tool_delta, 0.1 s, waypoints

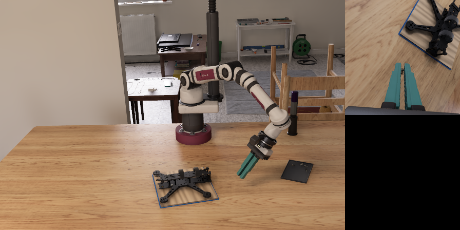R 207 761 1242, -54 84 -2, -51 -31 80, 6. Camera 830, -2 38 92, 100 6 0

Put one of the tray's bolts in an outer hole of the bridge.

R602562566466535542494
